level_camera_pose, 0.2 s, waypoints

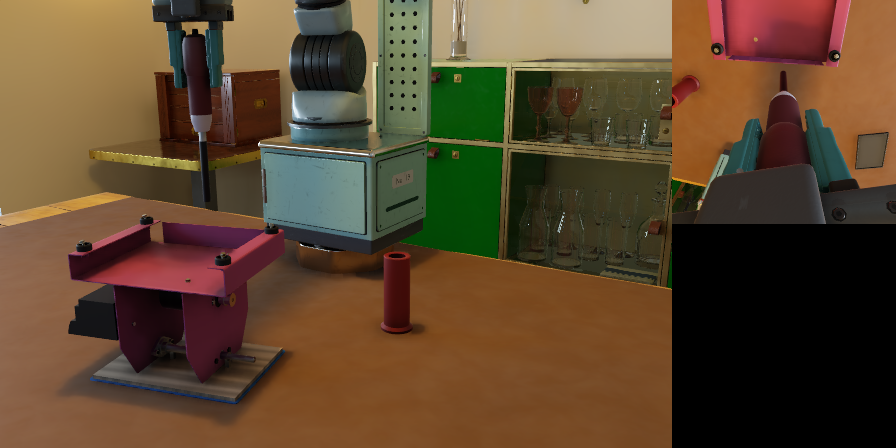R -185 43 927, 0 100 0, -100 0 8, 37. Camera 417, 0 26 97, 100 2 0
R454511482500600500400500508037

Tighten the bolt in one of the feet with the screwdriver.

R443510482500600500400500508027
